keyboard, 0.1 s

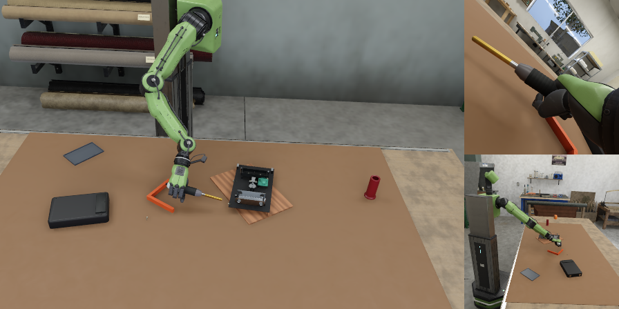R -163 1168 1236, -19 93 -31, -4 -32 -95, 0, tips 35 64 103, 20 38 67, 6 37 67, -10 35 60. Base. Camera 1953, 3 60 80, 100 -4 0

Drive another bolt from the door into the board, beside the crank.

> d1 f1
